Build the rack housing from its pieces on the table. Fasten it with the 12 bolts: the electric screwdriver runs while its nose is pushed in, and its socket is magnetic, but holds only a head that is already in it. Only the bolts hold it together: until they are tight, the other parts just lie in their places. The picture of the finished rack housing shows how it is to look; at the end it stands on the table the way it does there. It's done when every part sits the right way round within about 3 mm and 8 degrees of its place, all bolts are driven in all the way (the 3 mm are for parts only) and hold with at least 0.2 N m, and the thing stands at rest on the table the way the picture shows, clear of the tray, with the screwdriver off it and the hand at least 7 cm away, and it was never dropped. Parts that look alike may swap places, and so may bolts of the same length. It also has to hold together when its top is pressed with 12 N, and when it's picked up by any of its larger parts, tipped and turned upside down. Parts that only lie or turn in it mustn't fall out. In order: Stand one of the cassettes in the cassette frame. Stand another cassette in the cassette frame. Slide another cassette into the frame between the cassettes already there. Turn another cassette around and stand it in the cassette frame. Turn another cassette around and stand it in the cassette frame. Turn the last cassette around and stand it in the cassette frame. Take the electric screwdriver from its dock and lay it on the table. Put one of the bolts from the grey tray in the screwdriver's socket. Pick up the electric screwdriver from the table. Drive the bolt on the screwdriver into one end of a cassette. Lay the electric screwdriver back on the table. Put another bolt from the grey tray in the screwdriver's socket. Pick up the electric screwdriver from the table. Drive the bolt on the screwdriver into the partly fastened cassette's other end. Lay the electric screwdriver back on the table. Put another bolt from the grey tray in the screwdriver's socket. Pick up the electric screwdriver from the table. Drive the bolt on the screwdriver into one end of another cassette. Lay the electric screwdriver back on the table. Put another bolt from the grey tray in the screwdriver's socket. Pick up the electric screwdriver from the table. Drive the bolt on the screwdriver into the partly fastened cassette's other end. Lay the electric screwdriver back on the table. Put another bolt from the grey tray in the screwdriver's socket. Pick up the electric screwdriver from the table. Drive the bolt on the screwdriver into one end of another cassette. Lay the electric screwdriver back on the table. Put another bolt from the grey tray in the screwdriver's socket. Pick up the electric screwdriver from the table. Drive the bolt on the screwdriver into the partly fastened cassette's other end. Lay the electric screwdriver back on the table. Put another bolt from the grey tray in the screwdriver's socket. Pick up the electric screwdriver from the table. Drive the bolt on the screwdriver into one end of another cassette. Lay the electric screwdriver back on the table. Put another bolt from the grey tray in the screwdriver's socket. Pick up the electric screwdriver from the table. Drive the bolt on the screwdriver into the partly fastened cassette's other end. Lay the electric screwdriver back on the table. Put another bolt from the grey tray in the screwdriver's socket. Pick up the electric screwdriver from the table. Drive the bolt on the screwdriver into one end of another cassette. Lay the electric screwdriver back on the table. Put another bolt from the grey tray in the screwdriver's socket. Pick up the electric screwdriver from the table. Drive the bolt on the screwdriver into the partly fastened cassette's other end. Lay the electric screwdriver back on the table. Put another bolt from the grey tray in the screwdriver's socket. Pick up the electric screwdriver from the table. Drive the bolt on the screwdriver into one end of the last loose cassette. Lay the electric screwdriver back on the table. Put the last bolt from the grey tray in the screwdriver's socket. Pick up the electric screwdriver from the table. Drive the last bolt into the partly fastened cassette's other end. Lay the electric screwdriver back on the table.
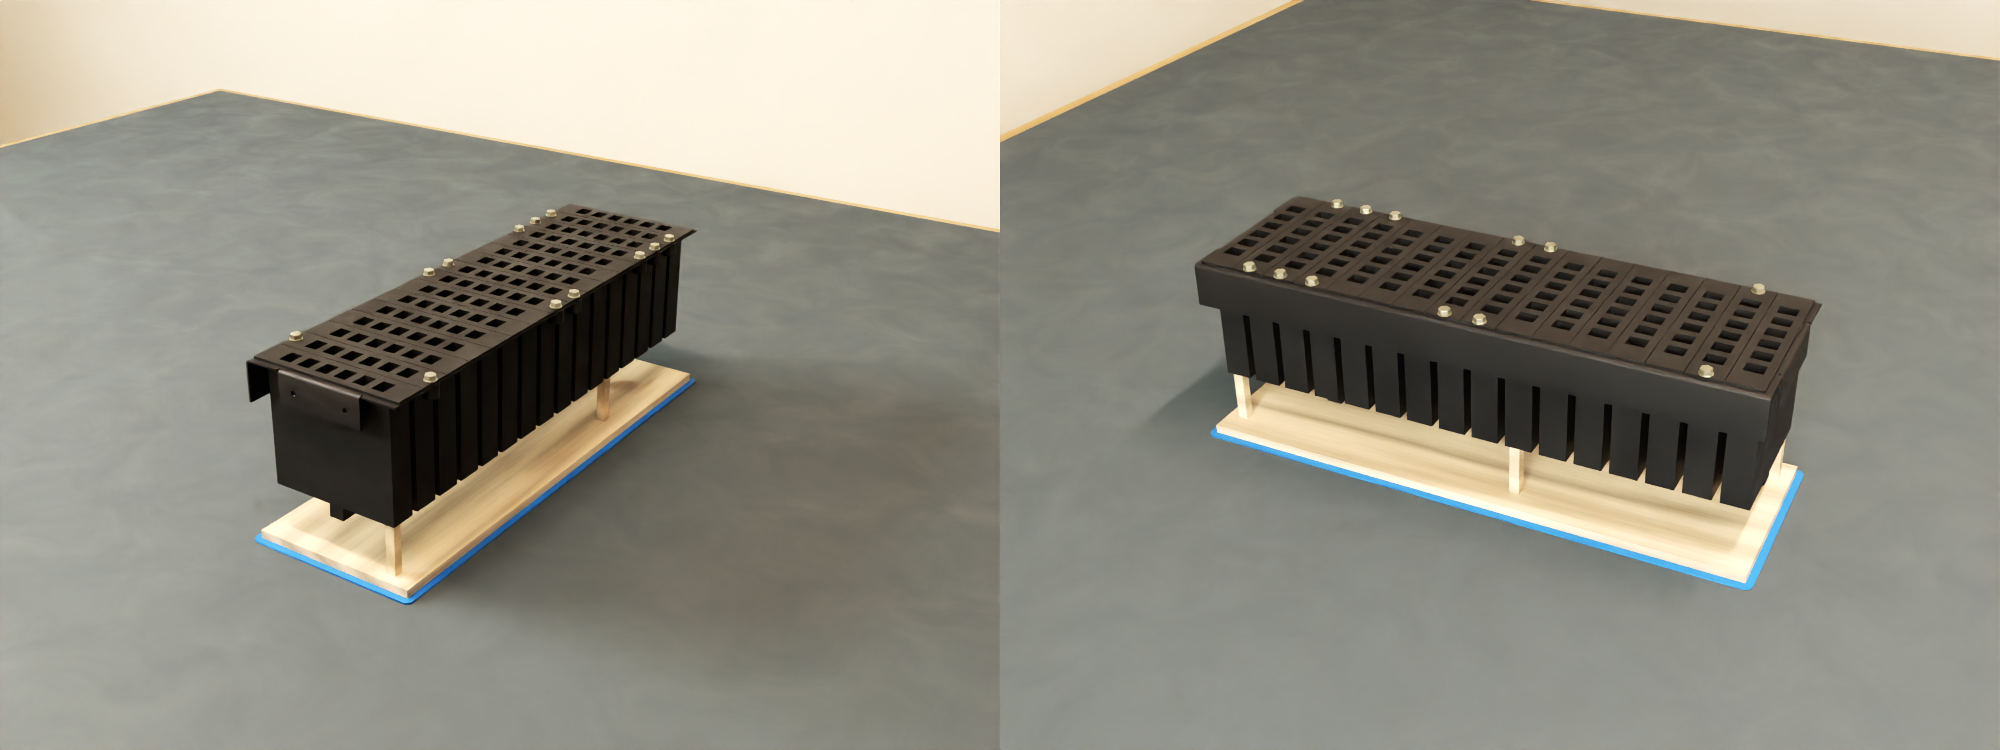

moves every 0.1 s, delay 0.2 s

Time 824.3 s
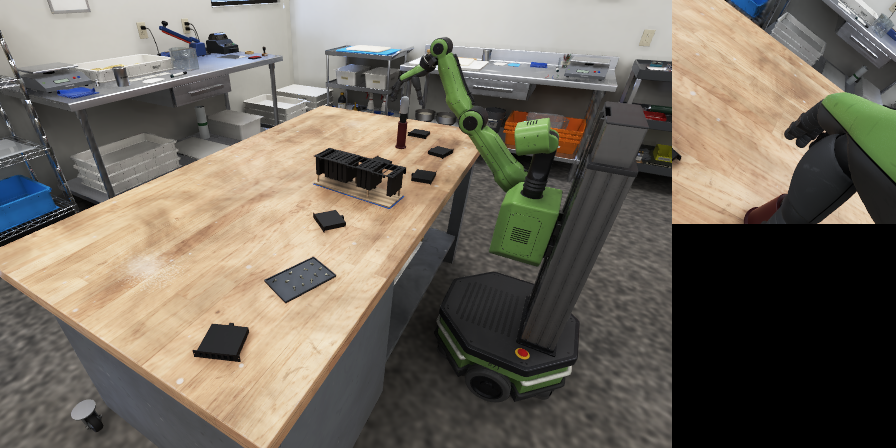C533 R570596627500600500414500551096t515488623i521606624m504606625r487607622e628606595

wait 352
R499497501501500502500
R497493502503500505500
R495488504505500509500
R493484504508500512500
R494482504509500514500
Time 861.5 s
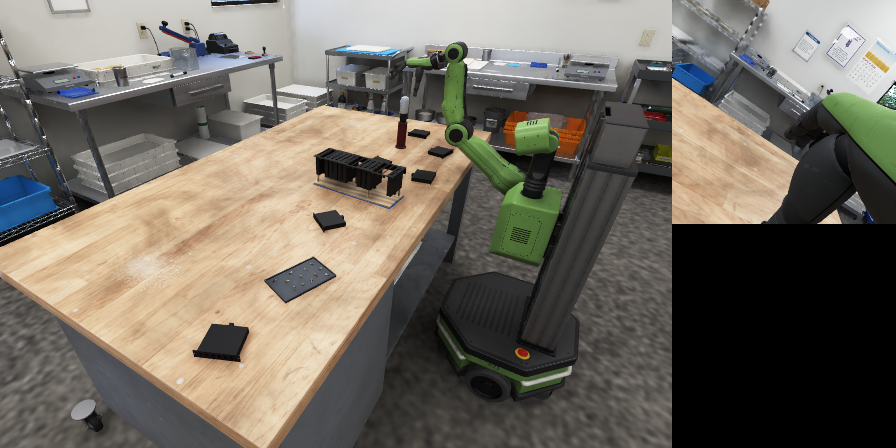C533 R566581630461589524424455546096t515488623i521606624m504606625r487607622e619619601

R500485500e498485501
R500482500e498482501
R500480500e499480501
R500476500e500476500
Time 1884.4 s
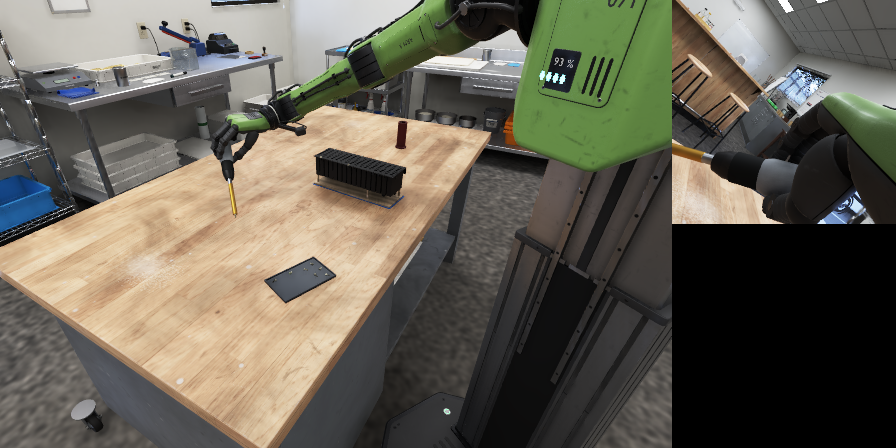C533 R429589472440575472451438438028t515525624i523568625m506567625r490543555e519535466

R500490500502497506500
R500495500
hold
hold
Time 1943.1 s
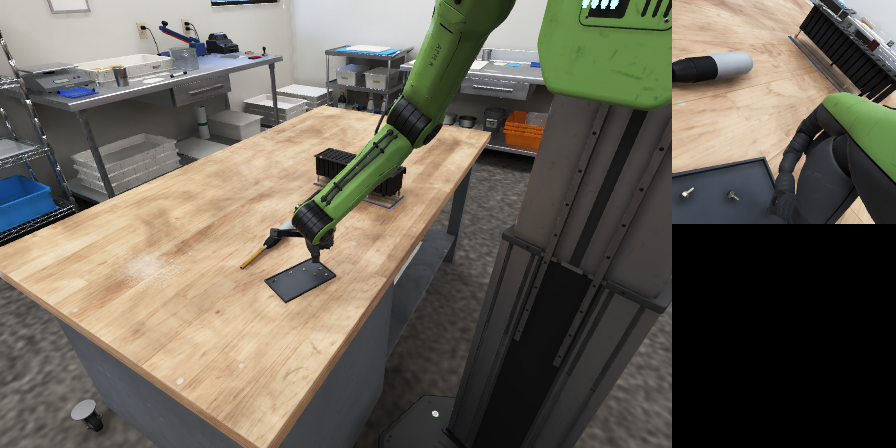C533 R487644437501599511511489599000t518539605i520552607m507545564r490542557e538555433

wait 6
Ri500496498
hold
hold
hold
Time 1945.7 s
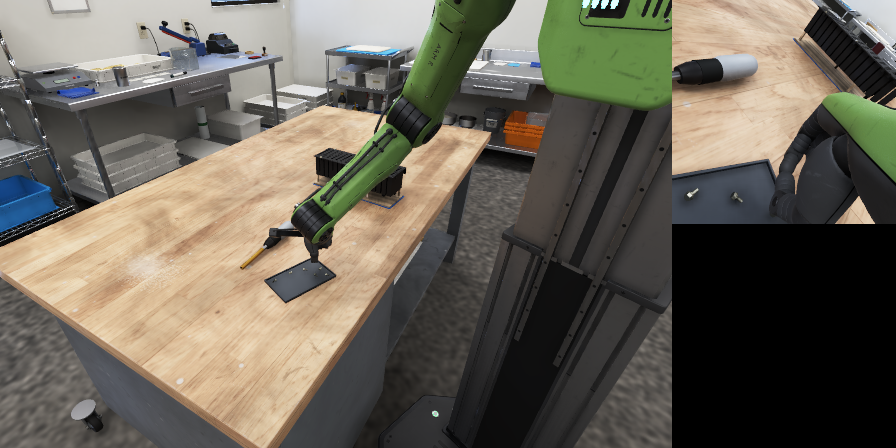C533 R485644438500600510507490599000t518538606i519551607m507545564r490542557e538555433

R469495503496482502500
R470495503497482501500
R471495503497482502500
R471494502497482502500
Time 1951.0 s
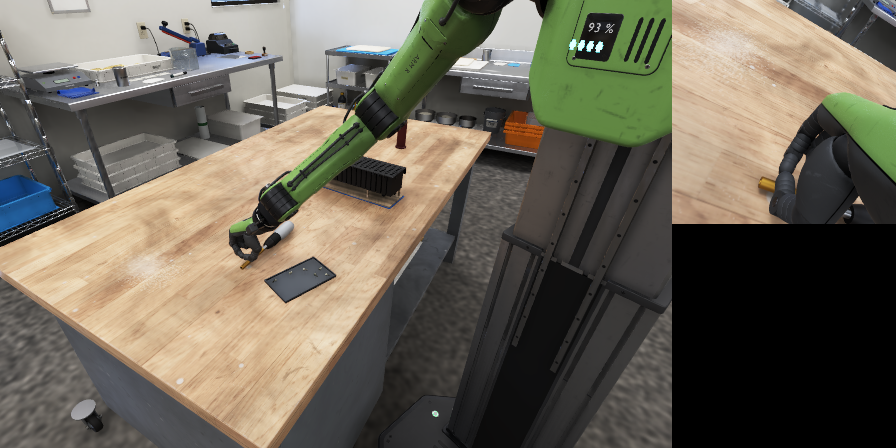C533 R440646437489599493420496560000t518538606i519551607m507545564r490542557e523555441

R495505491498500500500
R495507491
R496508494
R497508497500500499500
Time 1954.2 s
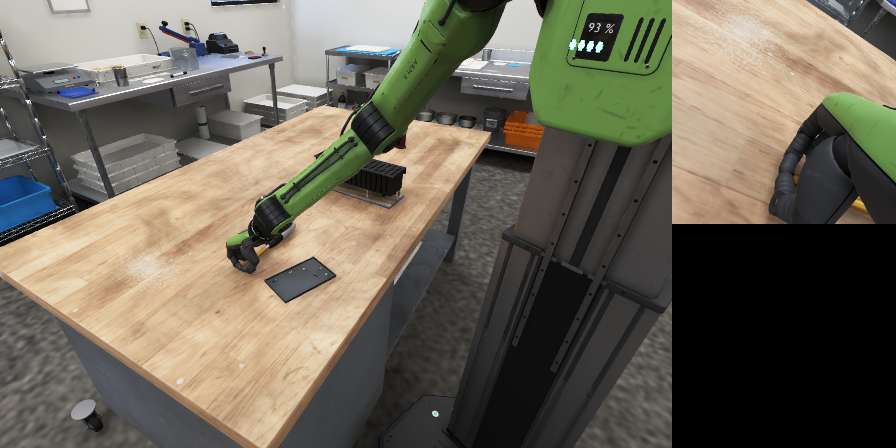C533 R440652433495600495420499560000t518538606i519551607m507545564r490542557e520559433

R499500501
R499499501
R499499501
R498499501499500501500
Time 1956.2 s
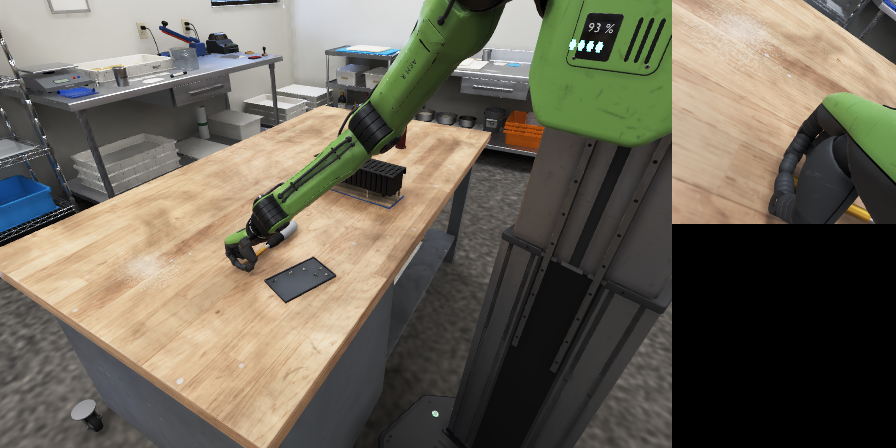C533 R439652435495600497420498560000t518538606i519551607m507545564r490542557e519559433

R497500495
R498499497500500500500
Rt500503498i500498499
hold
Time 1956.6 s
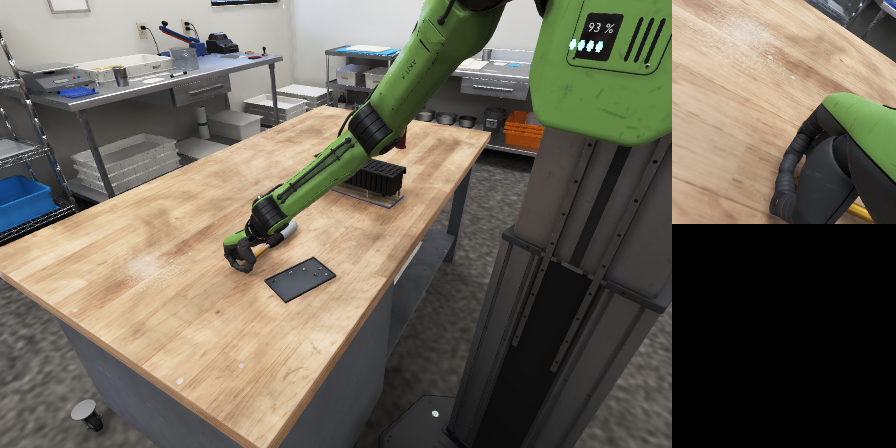C533 R438652433494600496420498560000t517539606i520550606m507545564r490542557e519560432

hold
Rt500503499
hold
hold
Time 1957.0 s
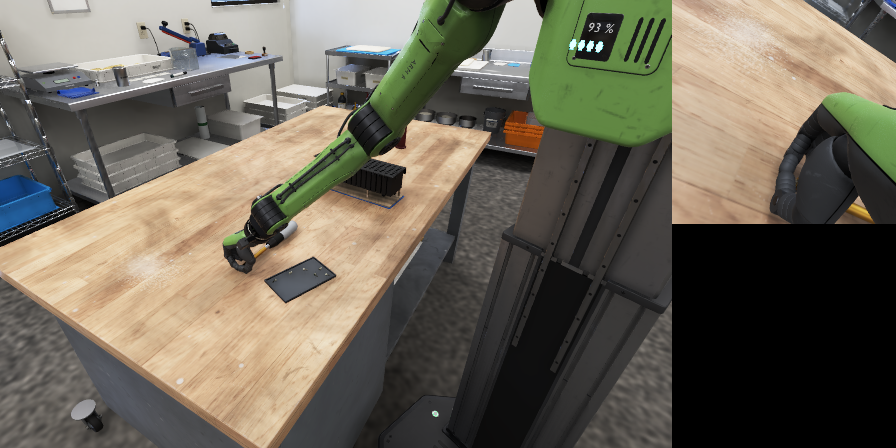C533 R438652433494600496420498560000t517539605i520550606m507545564r490542557e519560432

hold
Rt501503499
hold
R500498499t500502499i500499499m500500502r500500501
R501494500499500501500t500497500i499506501m500499505r500499505
R502490501499500502500t500492502i498511501m500497506r500498508
R502488503499500503500t500492501i498512501m499499507
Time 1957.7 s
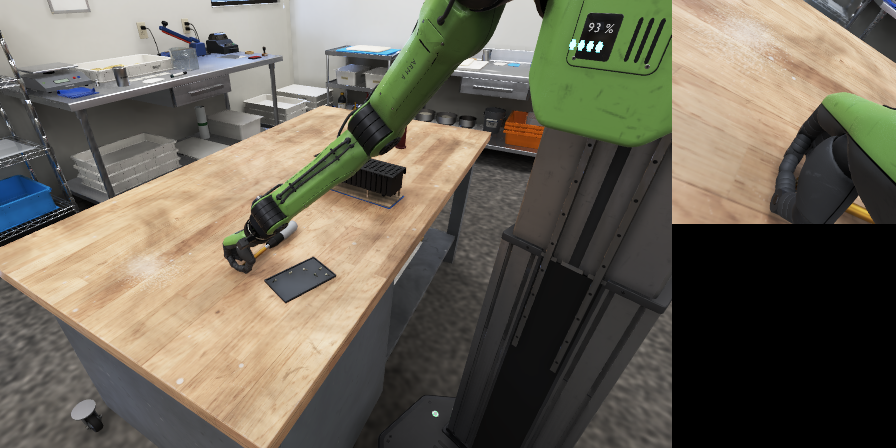C533 R438651433494600496420498560000t518540606i519550607m507545564r490542557e519560432

R503488505499500503500t500494501r500499504
R504489507m500501504
R506491509500499502500t500499500m500501502r500500501
R507492511499498502500
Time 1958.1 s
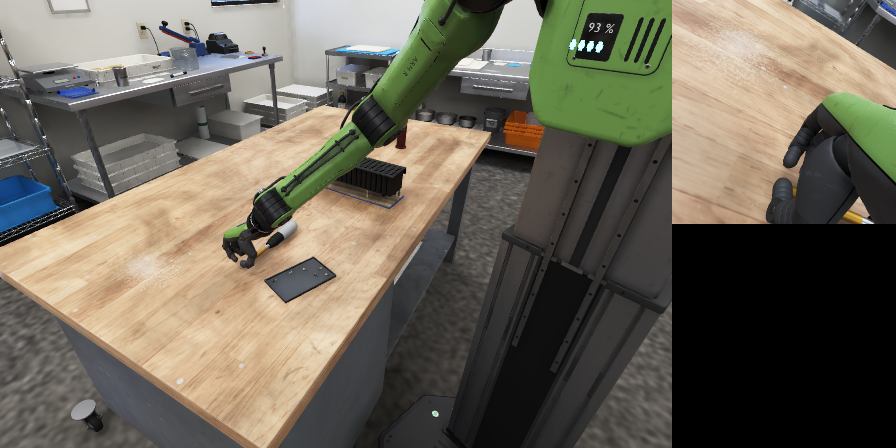C533 R438647434491599494420496560005t517532607i518562608m506543572r490540565e521556438

R507494511
R506496509499499501500i500499500
R504496506
R503497504
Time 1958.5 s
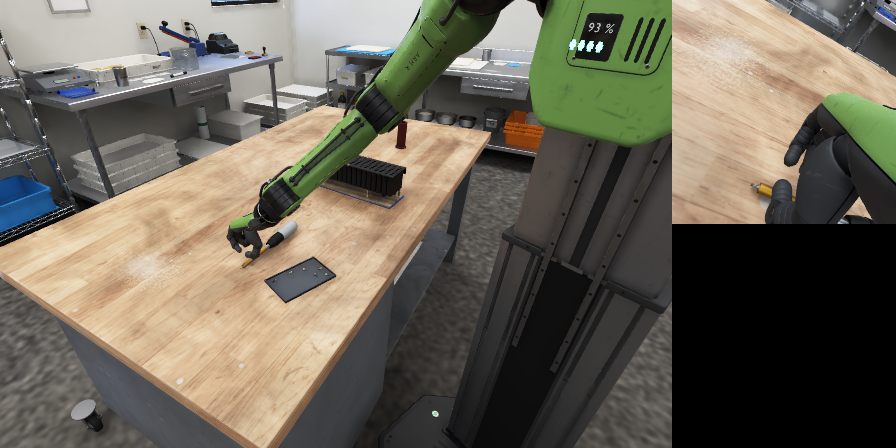C533 R441643439488599493419494559007t517531607i518563608m506543574r490540566e523552444

hold
hold
hold
hold
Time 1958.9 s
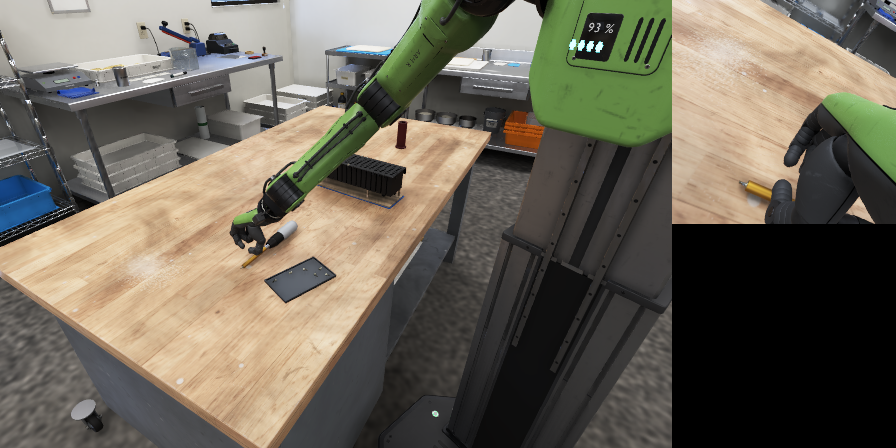C533 R442642441488599493419494558007t517531607i518563608m506543574r490540566e524550447

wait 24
Rt500496505i499505507m500500505
Rt500485515i500518516m499503522
Rt500469517i502532516m498525543
Rt499465510i504534507m500557543
Rt499474502i505520501m501558526
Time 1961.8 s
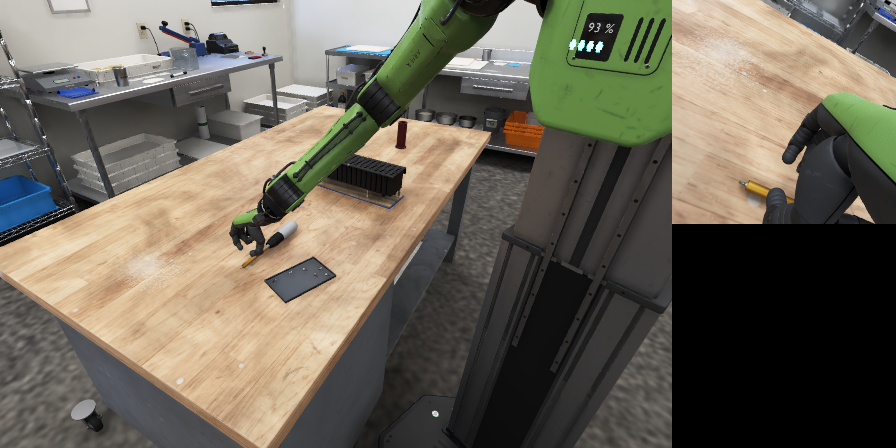C533 R442642441488599493419494558023t518521618i517576621m506544590r490540566e524550447

Rt498487499i505507500m502532507
Rt498494499i503504500m501514500
hold
hold
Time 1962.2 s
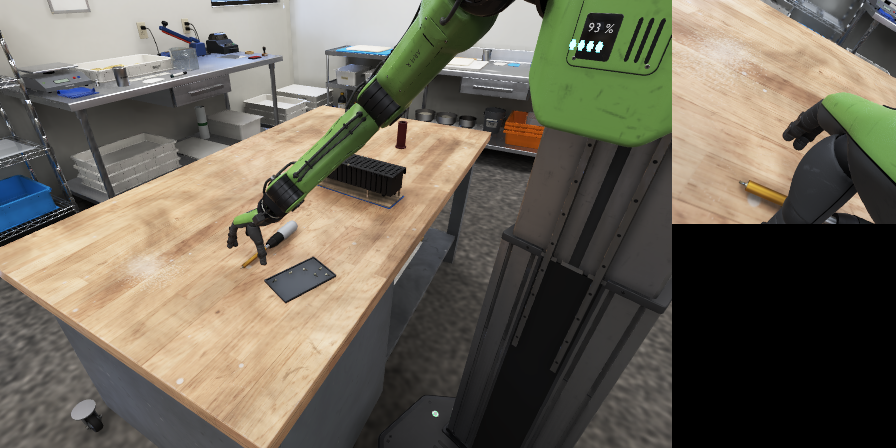C533 R442642441488599493419494558096t516490624i523603625m506601626r490540566e524550447

hold
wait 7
R500499500500499500500t500501500i500498500m500498499
R498492501498497502500t500509501i500490500m500490499
R494482502496494504500t500513501i500489500m500489500
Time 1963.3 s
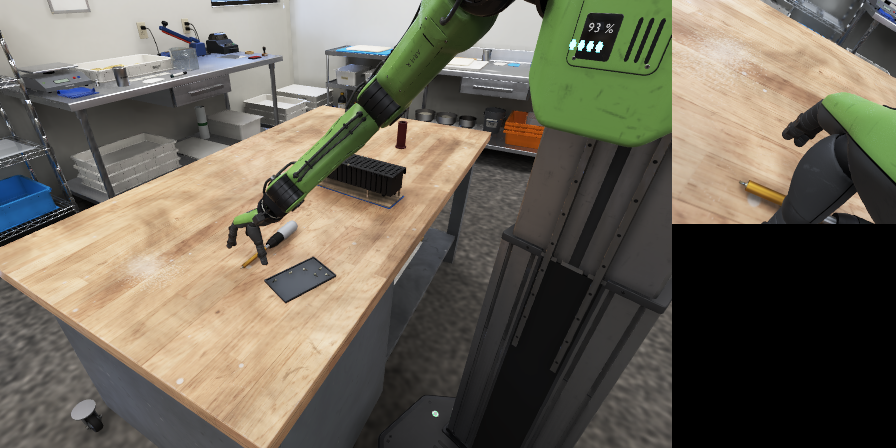C533 R442642441488599493419494558096t515488623i523604625m506606626r490540566e524550447

R493475499493490505500t500515501i500492499m500487500
R494472494490488504500t500513500i500491499m500488500
R497476490491489502500t500512500i500488500m500488500
R500483490493491500500t500506500i500495500m500495500
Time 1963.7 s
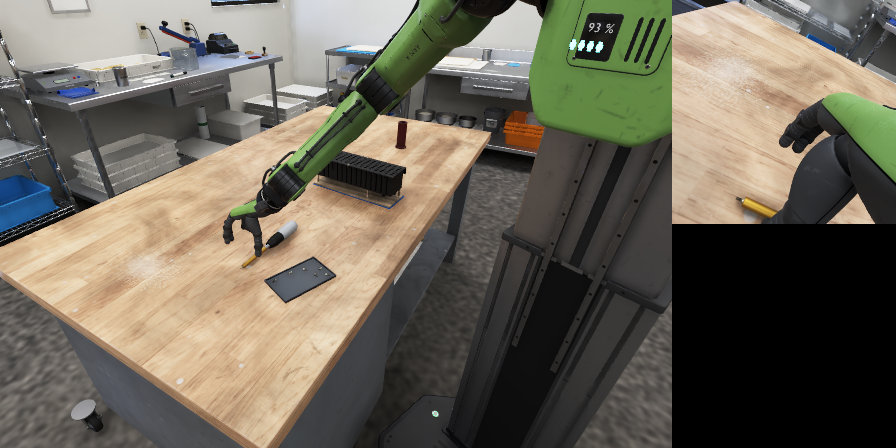C533 R440635441484598486414493551077t515501624i523592625m506594625r490540566e523542452

R501490493496495500500t500505500i500495500m500495500
Rt500502500i500499500m500499500
Rt500506500i500496500m500497500r500501498
Rt500507500i500496500m500497500r500500497
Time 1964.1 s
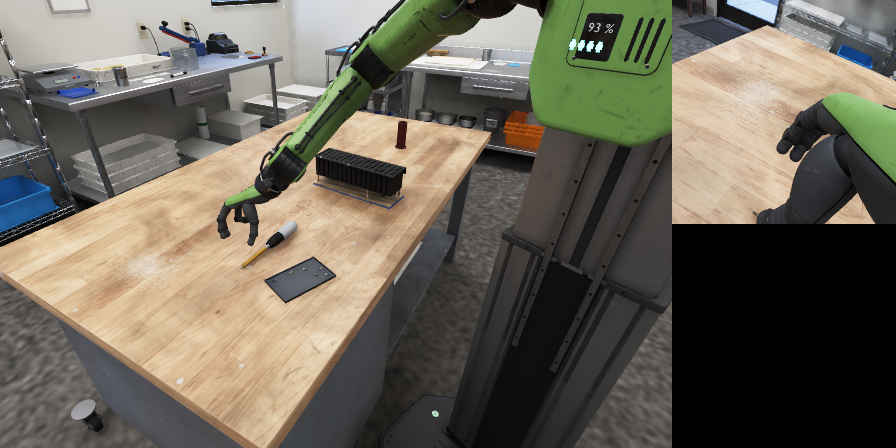C533 R439627436485595474408497540057t515511624i523583625m506584625r490540566e520532458

Ri500496500m500496500r500500497
R500500501t500497500i500501500m500499500r500500502 B500500497
R502500506500501499500 B500500485
R506501517500503498500 B500500467
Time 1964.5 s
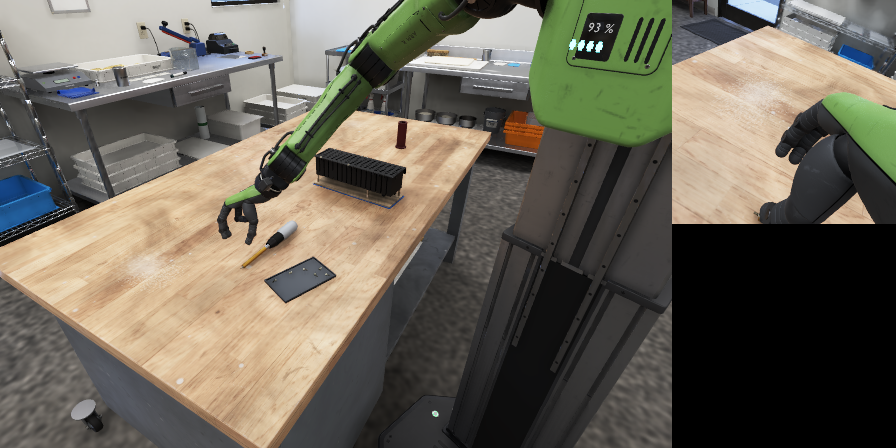C533 R439627436485595474408497540046t515518624i523578625m506580625r490540563e520532458

R511503529500506497500 B500500451
R514503532499507497500 B500500442
R513502525499506498500 B500500440
R507501512500503499500 B500500446
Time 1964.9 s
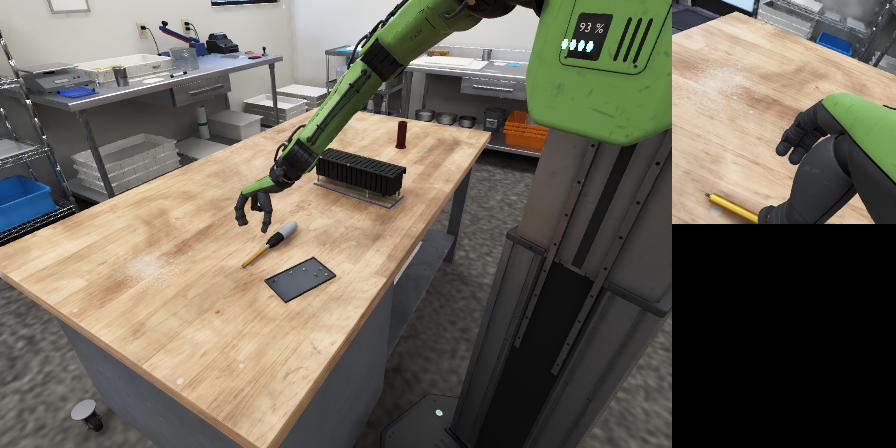C533 R449628455484596476414499552051t515514624i523580625m506580625r490541566e528529465

R499500498501500500500 B500500459
R490498485501496501500 B500500477
R482496474501494503500
R480496471501493503500
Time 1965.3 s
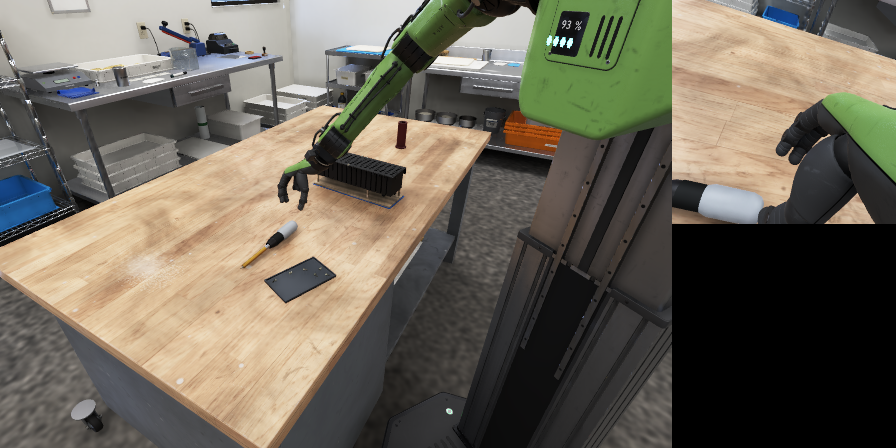C533 R469629482481596478427501568052t515514624i523580625m506580625r490541566e545528474

R485498477501495503500
R492499487500497502500
hold
R499500499
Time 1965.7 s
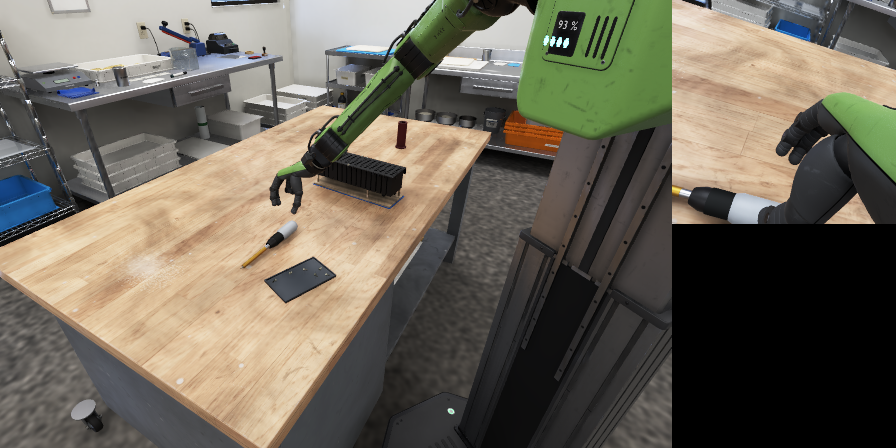C533 R463627473479595478422497563052t515514624i523580625m506580625r490541566e546531473

R500500500
hold
hold
hold
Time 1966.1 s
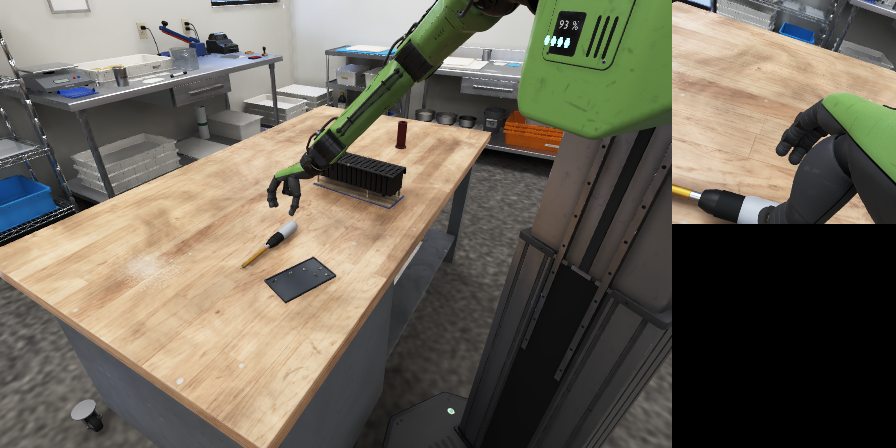C533 R462627472479595478421497562052t515514624i523580625m506580625r490541566e545532472

hold
hold
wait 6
R500503499499499501500
R500509498498497502500
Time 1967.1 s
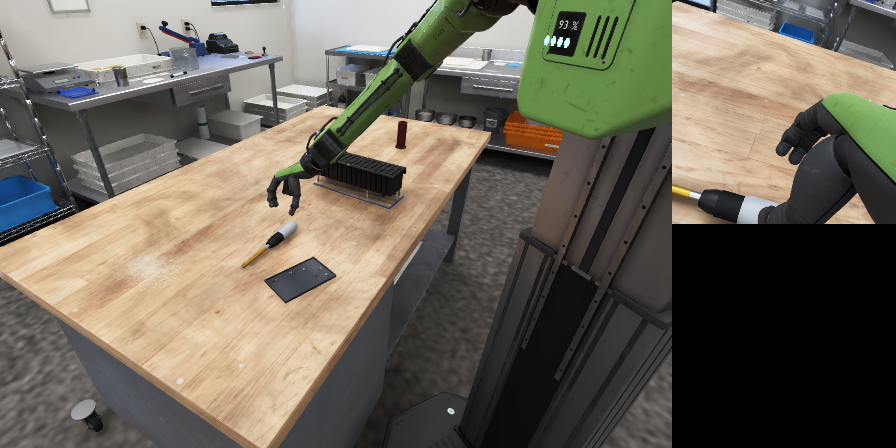C533 R462627472479595478421497562052t515514624i523580625m506580625r490541566e545532472

R501514497496495503500
R501517496496494504500
R501516495496495504500
R500512495497496503500
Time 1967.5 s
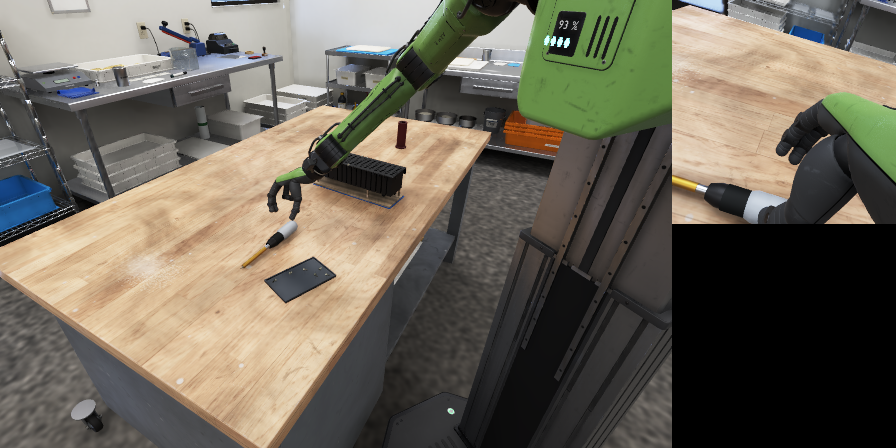C533 R462632471477593472418497558052t515514624i523580625m506580625r490541566e547536470

R500507497499497502500
R500502499500499501500
R500500500
hold
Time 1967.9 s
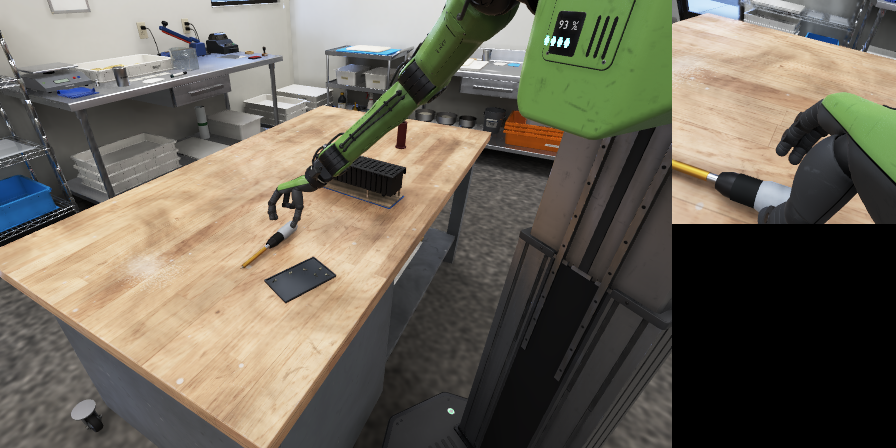C533 R462636469475591468415495553052t515514624i523580625m506580625r490541566e548543466

hold
hold
hold
hold
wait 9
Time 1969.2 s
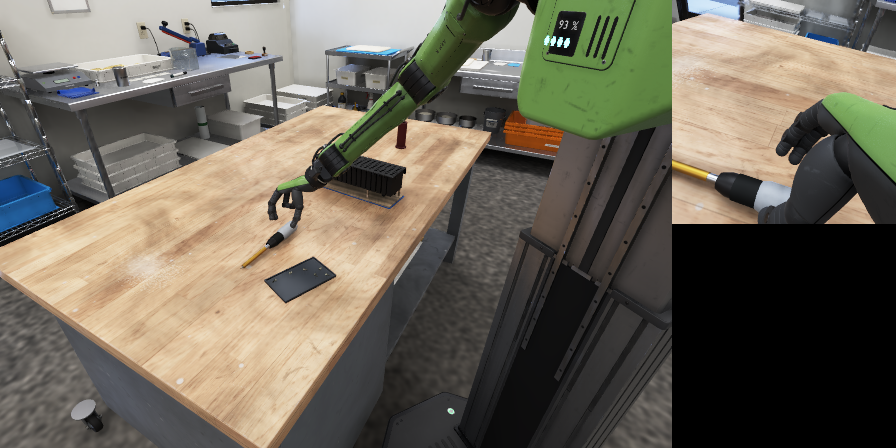C533 R462636469475591468416495553052t515514624i523580625m506580625r490541566e548543466

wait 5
R500502500
R500507500500500501500
R500512500
R499515500501501502500
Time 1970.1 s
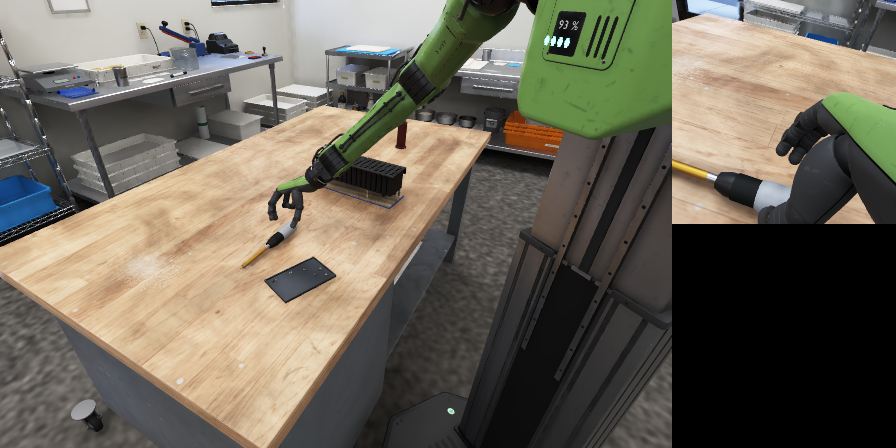C533 R462637470475591468416495553052t515514624i523580625m506580625r490541566e548543466

R499517500
R499515499
R500512499501500501500
R500509499
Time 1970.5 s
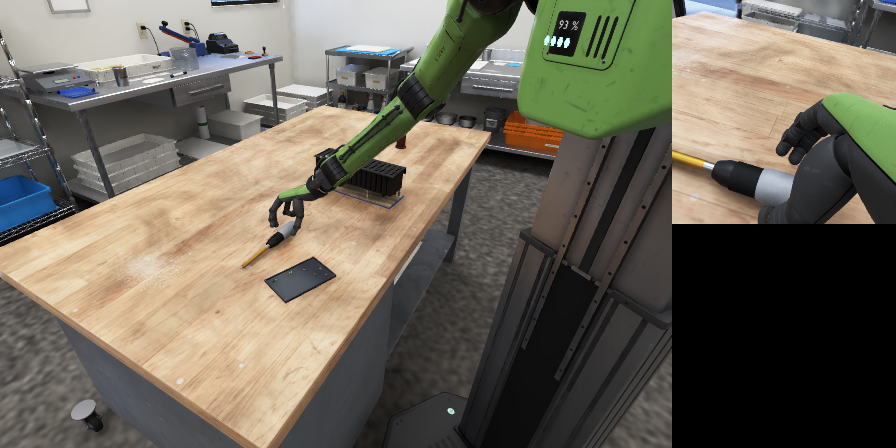C533 R462643470472591469416493554052t515514624i523580625m506580625r490541566e547550460

R500505499
R500502500
hold
hold
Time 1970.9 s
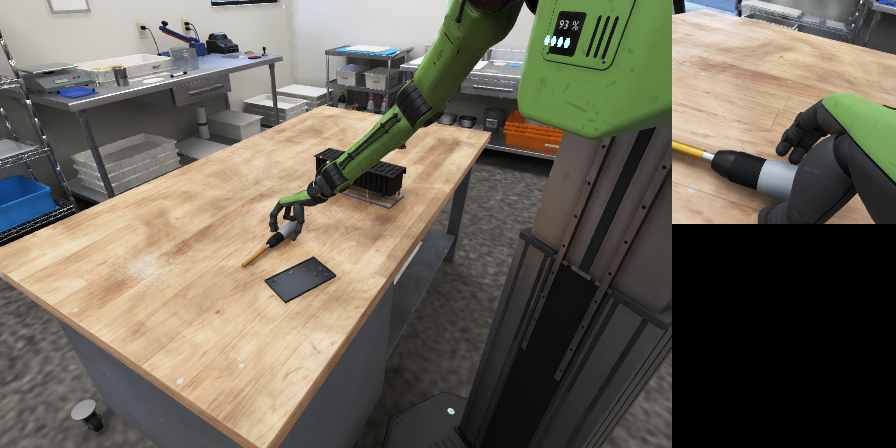C533 R462646470471591470416491554052t515514624i523580625m506580625r490541566e546553456

Rr500499500
Rt500505500i500495500m500495500
hold
Rt500505500i500495500m500495500
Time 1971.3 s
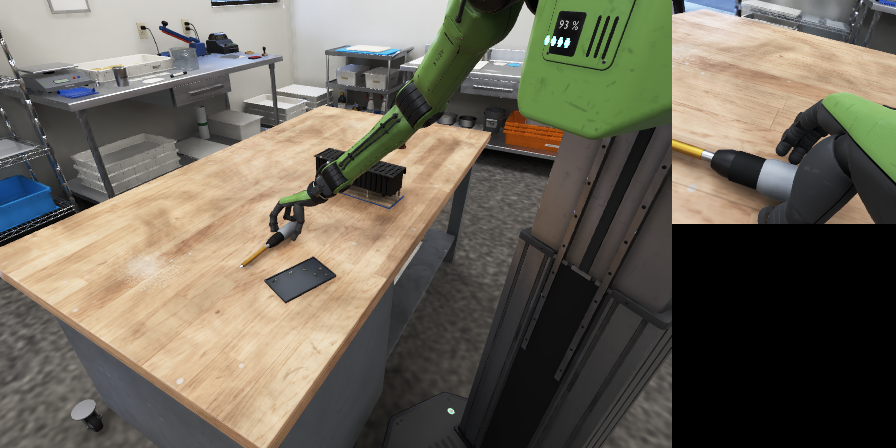C533 R462646470471591470416491554052t515514624i523580625m506580625r490540566e546554456

Rt500504500i500495500m500495500
Rt500504500i500495500m500495500
Rt500504500i500495500m500495500
Rt500504500i500495500m500495500
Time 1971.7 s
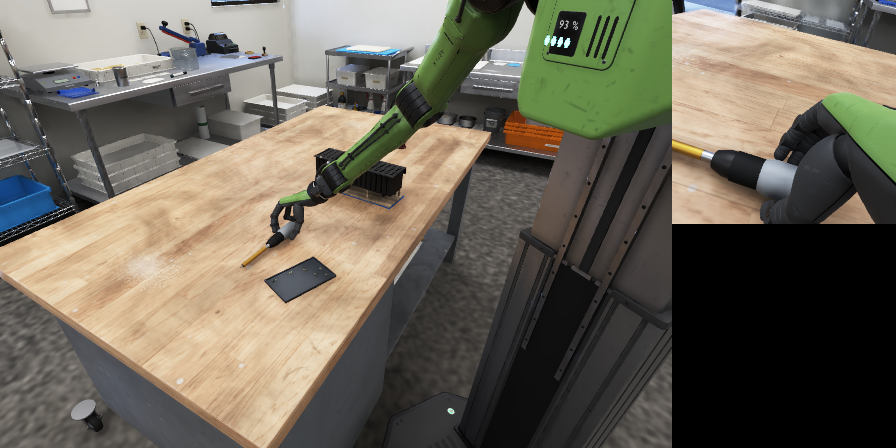C533 R462646470471591470416491554038t515520624i523573625m506573625r490540566e546554456

Rt500504500i500495500m500495500
Rt500500499i501500500m500495500
Rt500504499i500498499m500499499
R500501499t500509498i500496499m500497498r500501498
